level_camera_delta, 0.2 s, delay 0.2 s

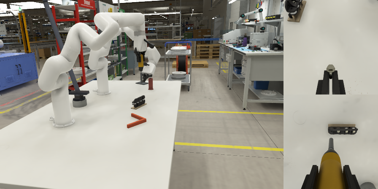R -14 176 1531, 1 100 0, -56 1 -83, 35. L 7 381 1814, -43 64 -63, -86 -7 51, 4. Camera 507, -1 27 96, 100 4 0

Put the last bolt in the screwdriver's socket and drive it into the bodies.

R500499500500500500466 L510502402475502511496
